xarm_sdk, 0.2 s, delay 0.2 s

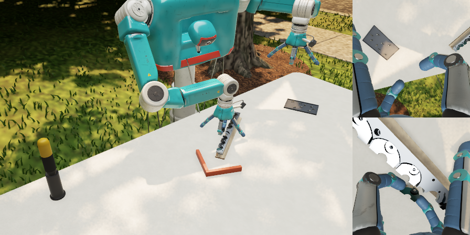R 327 -51 16, 0 0 -100, 53 -85 0, 26, tips 0 -21 111, 88 0 115, 0 19 111, -88 0 115. L 377 270 263, 1 0 -100, 48 -88 0, 37, tips 0 25 111, 95 0 110, 0 -25 111, -96 0 109. Base. Camera 1056 -825 734, -68 50 -53, 59 81 0
right.set_servo_cartesian([327.1, -50.8, 16.2, -179.9, 0.1, 31.7])
right.set_gripper_position(178)
right.move_thumb(0.0, -20.7, 111.0)
right.move_index(88.0, 0.0, 115.3)
right.move_middle(0.0, 19.2, 111.1)
right.move_ring(-88.3, 0.0, 114.9)
left.set_servo_cartesian([377.5, 270.4, 263.4, -179.9, -0.4, 28.4])
left.set_gripper_position(249)
left.move_thumb(0.0, 25.2, 111.3)
left.move_index(95.1, 0.0, 109.6)
left.move_middle(0.0, -25.2, 111.1)
left.move_ring(-95.6, 0.0, 108.5)
base.move(0.0, 0.0, 0.0)

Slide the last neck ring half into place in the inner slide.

right.set_servo_cartesian([328.8, -50.0, 12.1, -179.8, 0.1, 31.8])
right.set_gripper_position(77)
right.move_thumb(0.0, -19.6, 110.4)
right.move_index(91.5, 0.0, 111.7)
right.move_middle(0.0, 16.9, 109.3)
right.move_ring(-88.8, 0.0, 114.4)
left.set_gripper_position(247)
left.move_index(96.2, 0.0, 108.5)
left.move_middle(0.0, -25.3, 111.1)
left.move_ring(-95.7, 0.0, 108.4)
